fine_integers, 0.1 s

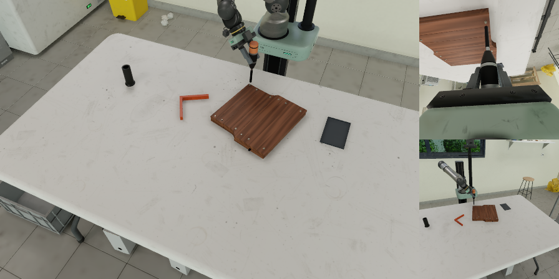R 501 46 947, 20 63 -75, -95 31 0, 36. Base. Camera 1634 403 1849, -56 -29 -77, -42 91 -3
50110,4647,94657,-14721,20157,5577,3620,0,0,0

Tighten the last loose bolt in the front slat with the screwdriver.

50109,4638,94754,-14713,20149,5579,2637,1,-1,0
